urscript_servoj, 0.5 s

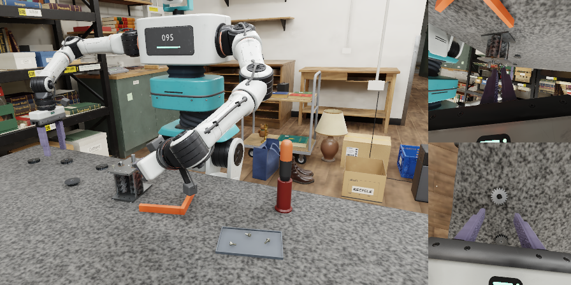R joints 82 85 -108 109 -100 66 -74, 346 -446 55, 0 0 -100, 98 18 0, 70. L joints 67 30 -83 41 143 -94 86, 492 130 145, -38 -83 -41, 92 -28 -28, 8. Torso joints 387. Base. Camera 1063 647 451, -84 -44 -32, -45 89 -3
servoj([1.4355, 1.4914, -1.8860, 1.9078, -1.7377, 1.1522, -1.2929]) # right
rq_move(116) # right
servoj([1.1701, 0.5313, -1.4441, 0.7224, 2.5013, -1.6440, 1.5026]) # left
rq_move(239) # left
set_torso([0.387])
set_base([0.000, 0.000, 0.0000])

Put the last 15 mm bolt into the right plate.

servoj([1.4378, 1.4930, -1.8843, 1.9097, -1.7367, 1.1562, -1.2932]) # right
servoj([1.0560, 0.3631, -1.2398, 0.5929, 2.5143, -1.7108, 1.2197]) # left
rq_move(254) # left
set_torso([0.385])
set_base([0.000, 0.000, 0.0002])
